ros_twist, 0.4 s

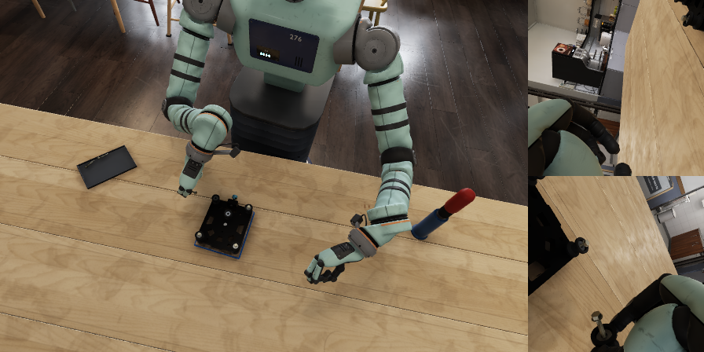R 517 -115 855, -1 -32 -95, 100 -1 -1, 5, tips 13 26 105, 13 49 106, 6 38 53. L 638 266 883, 58 -2 -81, -46 82 -35, 5, tips 14 -27 90, 15 -53 91, 5 -36 62. Base. Camera 846 158 1554, -53 -12 -84, -32 94 7

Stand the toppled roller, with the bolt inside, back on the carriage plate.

right_twist: {linear: {x: 0.021, y: 0.056, z: 0.002}, angular: {x: 0.57, y: -0.06, z: -0.40}}
right_gripper: {position: 0.000}
right_thumb: {thumb_x: 0.000, thumb_y: 0.000, thumb_z: 0.000}
right_index: {index_x: 0.000, index_y: 0.000, index_z: 0.000}
right_middle: {middle_x: 0.000, middle_y: 0.000, middle_z: 0.000}
left_twist: {linear: {x: 0.000, y: 0.000, z: 0.000}, angular: {x: 0.00, y: 0.00, z: 0.00}}
left_gripper: {position: 0.005}
left_thumb: {thumb_x: 0.000, thumb_y: 0.000, thumb_z: 0.000}
left_index: {index_x: 0.000, index_y: 0.000, index_z: 0.000}
left_middle: {middle_x: 0.000, middle_y: 0.000, middle_z: 0.000}
cmd_vel: {linear: {x: 0.000, y: 0.000}, angular: {z: 0.000}}
